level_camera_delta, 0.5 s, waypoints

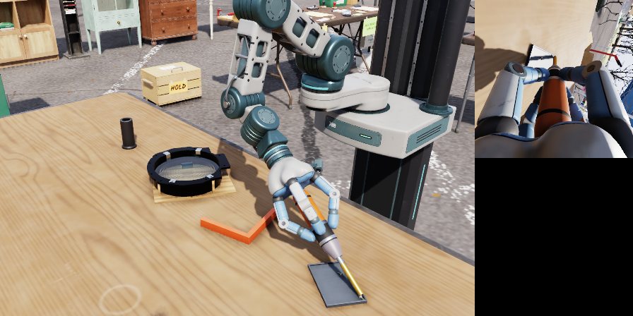R 164 509 702, 44 54 -72, -29 -67 -68, 27, tips 0 -23 156, 25 0 156, 0 23 157, -23 0 157. Base. Camera 1354, 0 45 89, 100 0 0

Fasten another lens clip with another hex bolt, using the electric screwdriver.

R501497499500500500486t499526486i461496473m495460471r544496467 B500500501
